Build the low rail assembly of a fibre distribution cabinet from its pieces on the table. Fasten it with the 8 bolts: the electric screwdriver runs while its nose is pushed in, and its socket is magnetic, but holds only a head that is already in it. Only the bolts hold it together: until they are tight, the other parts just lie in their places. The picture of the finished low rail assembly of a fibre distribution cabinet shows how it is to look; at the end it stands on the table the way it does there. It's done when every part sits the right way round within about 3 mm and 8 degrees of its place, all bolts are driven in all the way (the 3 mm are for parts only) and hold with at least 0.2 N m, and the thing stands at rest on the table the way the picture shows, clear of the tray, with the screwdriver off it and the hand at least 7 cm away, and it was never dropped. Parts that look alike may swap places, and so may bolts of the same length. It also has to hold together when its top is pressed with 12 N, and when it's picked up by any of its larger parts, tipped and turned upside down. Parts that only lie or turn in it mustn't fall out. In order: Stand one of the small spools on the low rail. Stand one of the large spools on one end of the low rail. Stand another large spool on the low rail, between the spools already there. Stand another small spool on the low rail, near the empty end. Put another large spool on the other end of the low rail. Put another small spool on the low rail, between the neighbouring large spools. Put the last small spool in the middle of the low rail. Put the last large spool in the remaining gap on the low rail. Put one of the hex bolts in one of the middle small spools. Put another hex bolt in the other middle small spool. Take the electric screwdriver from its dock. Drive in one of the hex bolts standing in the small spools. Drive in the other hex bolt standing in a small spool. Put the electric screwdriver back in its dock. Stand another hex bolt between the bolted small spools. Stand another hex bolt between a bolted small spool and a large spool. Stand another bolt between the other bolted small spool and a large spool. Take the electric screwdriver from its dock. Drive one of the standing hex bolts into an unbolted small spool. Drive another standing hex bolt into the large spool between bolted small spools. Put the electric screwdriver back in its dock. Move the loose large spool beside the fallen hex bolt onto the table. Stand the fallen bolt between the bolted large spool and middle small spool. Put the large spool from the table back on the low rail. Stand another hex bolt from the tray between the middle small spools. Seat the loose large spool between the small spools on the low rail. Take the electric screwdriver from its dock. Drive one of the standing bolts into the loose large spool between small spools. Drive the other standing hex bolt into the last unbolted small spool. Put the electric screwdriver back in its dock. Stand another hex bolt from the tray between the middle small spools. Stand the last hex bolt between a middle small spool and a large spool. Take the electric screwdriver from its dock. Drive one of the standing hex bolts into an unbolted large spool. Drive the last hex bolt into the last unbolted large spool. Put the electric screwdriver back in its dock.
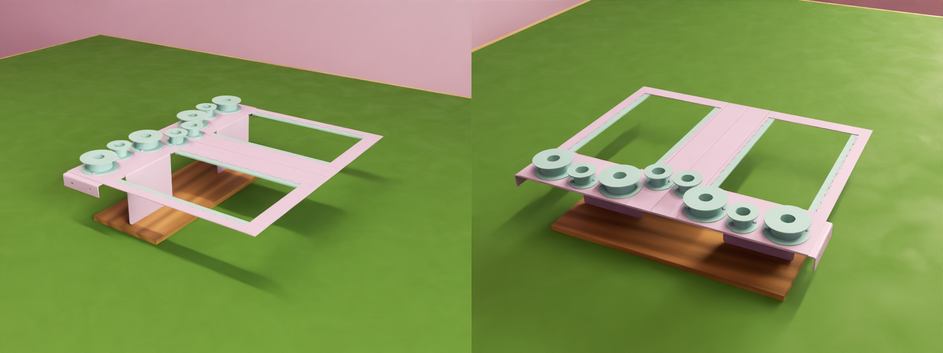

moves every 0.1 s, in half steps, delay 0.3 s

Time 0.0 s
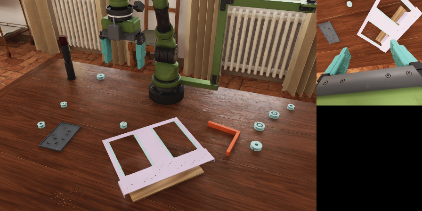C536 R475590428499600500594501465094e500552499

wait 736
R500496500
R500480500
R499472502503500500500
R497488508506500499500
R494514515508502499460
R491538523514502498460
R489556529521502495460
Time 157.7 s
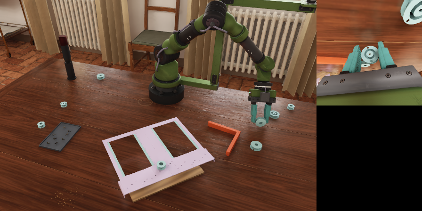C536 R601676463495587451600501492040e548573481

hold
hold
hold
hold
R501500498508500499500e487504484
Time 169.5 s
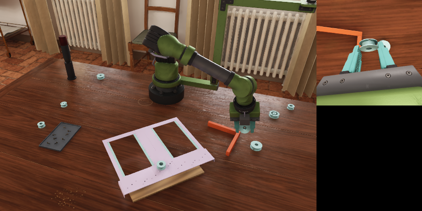C536 R576664437522596517596482477040e499584457

R412476424449516528500e518446554
R411474428452516530500
R412474431457514531500
R420478437461514531500
R437494451471514528500
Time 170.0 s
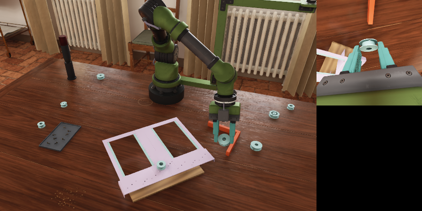C536 R552658415501594466595488470040e496566473

R457508467480510522500
R478516482488506514500
R495516494493502507500
R498510499
hold
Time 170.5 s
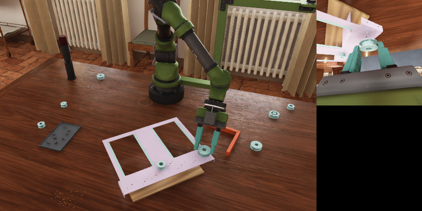C536 R534656402475578443592502462040e504562477

hold
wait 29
R498502499500502500500
R497504498
R498504499
R500506500
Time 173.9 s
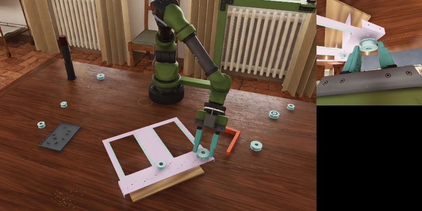C536 R534658402473576441592503461040e505564475

R500508500502502501500
R500508500
R500506500
hold
R499506502
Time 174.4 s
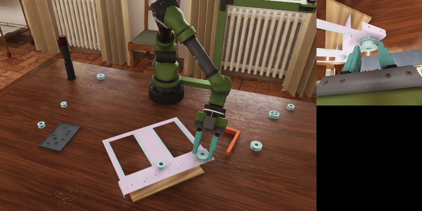C536 R534659401472577442591503460040e506565474

hold
R499506502500500500500
hold
hold
hold
hold
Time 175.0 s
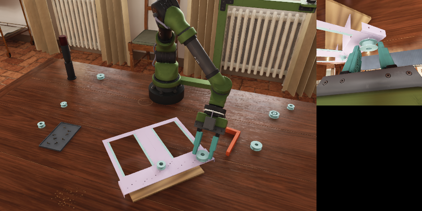C536 R534659401472576442591503460040e506565474

hold
hold
hold
hold
R498506503
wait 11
R498508503
hold
hold
hold
hold
hold
hold
hold
hold
hold
R498510503
hold
R497510505
hold
hold
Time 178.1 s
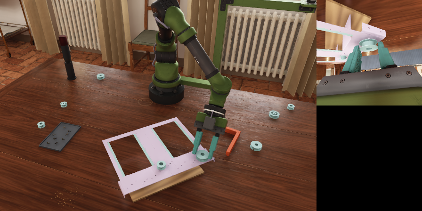C536 R534660401472576441591503460040e506565474

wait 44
R498502503
R498488503e491496506
R497470500498500499500
R501462498
R503474500497500498500
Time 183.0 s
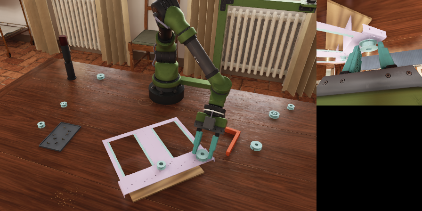C536 R534660402472576442591503460040e506565474

R503500500
R502520501500500497500
R502524501498500499500
R500518500498500499500
hold
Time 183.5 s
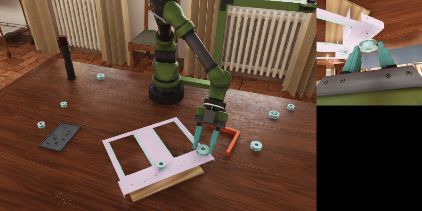C536 R534655402473575440591501459040e505562477

R500502500
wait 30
R498500499
R500502497
R498502496
R498504496
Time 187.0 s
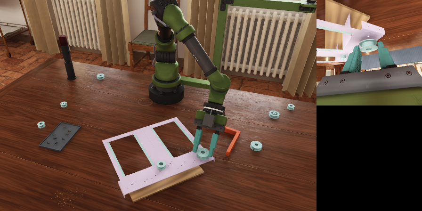C536 R534658402474575440591500460040e505564475

R498508499499500502500
R500508500
R500508500
R500506500
R502506501
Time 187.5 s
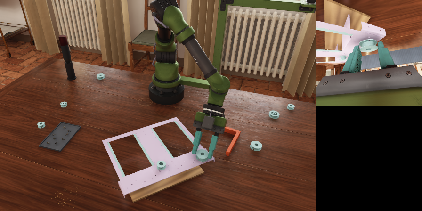C536 R534659401473575439592500460040e505564474

hold
R500508503
hold
hold
hold
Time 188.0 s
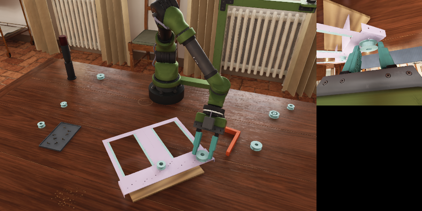C536 R534660401473574439591500459040e505565474

hold
hold
hold
hold
hold
R500510503
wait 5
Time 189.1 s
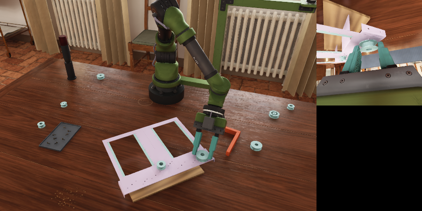C536 R534660401473574439591500460040e506565474

hold
hold
hold
hold
R499510504
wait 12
R498510506
hold
hold
R499510504
hold
hold
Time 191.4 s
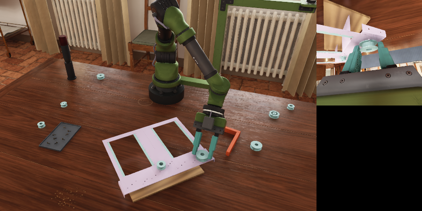C536 R534660401473574438591500460040e506565474

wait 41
R499504504
R499488504
R499472502
R501466498
R500476497498498499500
R500500497
R498520499
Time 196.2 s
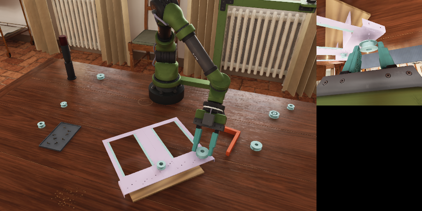C536 R534657402473575439592500460040e505563476

R500526500
R500520500
R500510500
hold
hold
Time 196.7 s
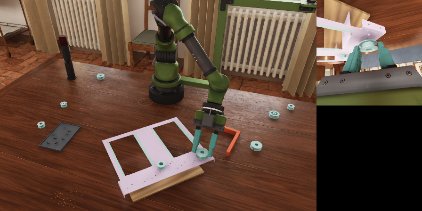C536 R533658402474574439592499460040e505563476

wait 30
R501502498499500502500
R501506498
R501508498
R500506500
R499506502
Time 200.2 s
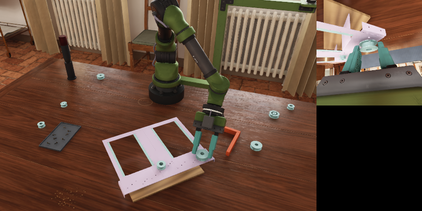C536 R534659401474574438592500460040e505564475

hold
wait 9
R500508503
R500510503
hold
hold
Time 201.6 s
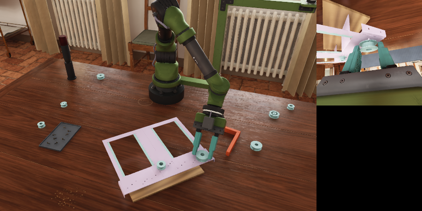C536 R534660401474574438592500460040e506564474

R500510503503500500500
hold
hold
hold
hold
hold
hold
hold
R499510504
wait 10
R499510504
R498510506
hold
hold
hold
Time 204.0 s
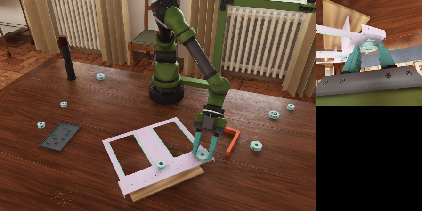C536 R534660401473573437592500460040e506564474

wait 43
R498502503
R498488503
R498472499
R500464497500500500500
R501476498
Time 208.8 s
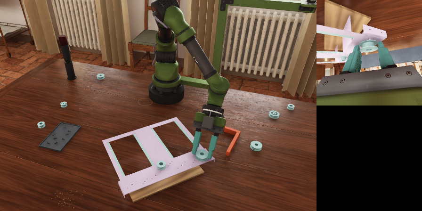C536 R533660402473574438592500460040e506564474

R501504498
R501520498497500500500
R500522500
R499516502
hold
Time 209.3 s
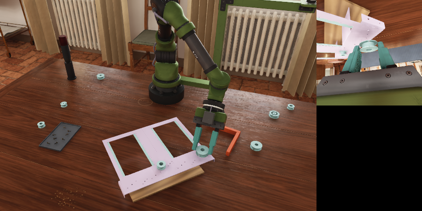C536 R533655402473574438592500460040e505562477

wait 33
R502502501
R505504503
R503506502502502501500
R502508501
R500508503
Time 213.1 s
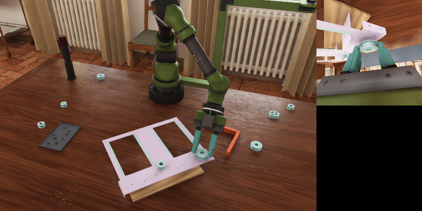C536 R533658402473573437592500460040e506563475

R499506502
R500504500
hold
hold
hold
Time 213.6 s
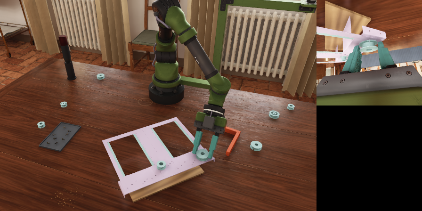C536 R534660402472573438592500460040e507564474

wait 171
R500500500500500500505
hold
hold
hold
hold
hold
R500498500e494502498
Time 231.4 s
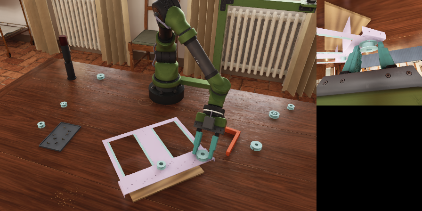C536 R534660402473573438592500460045e507564474

R500482500501500498500
R503466502502498497500
R519466511505494489500
R534476524510492482520
R559488541517488475500
R579498555523484467500
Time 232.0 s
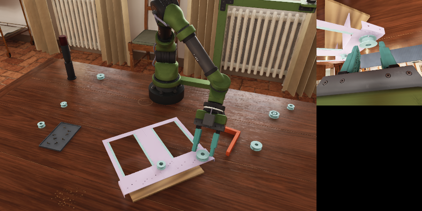C536 R534658402473574438592500460045e505563477

R586502565527484465500e469500505
R590506570531482466500
R591504573537482467500
R591502573541484470500
R591502576543484474500e473546445
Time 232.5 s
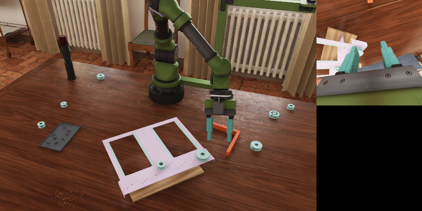C536 R551653415501587451594482470059e500559482

R590502580543482476500
R588502581544482482500
R586500579546484486500e520564433
R586500579547484489500
R586500579547482492500
